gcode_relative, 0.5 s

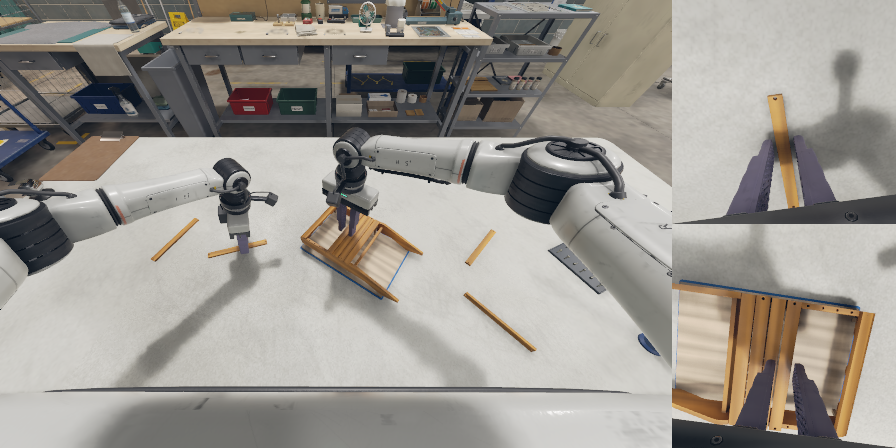R 527 -31 77, 0 0 -100, 57 82 0, 23. L 511 278 14, -6 20 -98, -96 -29 0, 26. Base. Head 0 52. Camera 145 0 587, 62 0 -79, 0 -100 0

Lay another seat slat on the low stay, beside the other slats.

T1 G91 G1 X-0.2 Y-0.1 Z0.4
T2 G91 G1 X0.0 Y-0.7 Z1.2 A0.1 B0.1 C0.1 S12.1
